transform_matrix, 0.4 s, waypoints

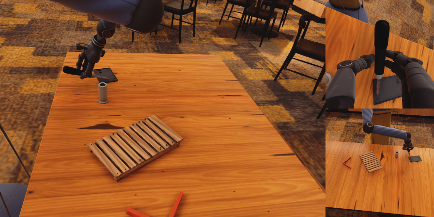R 557 173 74, -35 31 -88, 17 95 27, 23, tips 0 -22 177, 15 23 178, -15 23 178. Base. Camera 275 -962 708, 46 67 -58, 86 -50 10
matrix: -0.920 0.171 -0.354 0.557 0.056 0.948 0.313 0.173 0.389 0.268 -0.882 0.074; gripper: 0.023; thumb: 0.000 -0.022 0.177; index: 0.015 0.023 0.178; middle: -0.015 0.023 0.178
base: 0.000 0.000 0.000

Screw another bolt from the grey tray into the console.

matrix: -0.922 0.161 -0.352 0.564 0.048 0.950 0.309 0.171 0.384 0.268 -0.884 0.076; gripper: 0.008; thumb: 0.000 0.001 0.167; index: 0.015 0.004 0.171; middle: -0.015 0.005 0.171
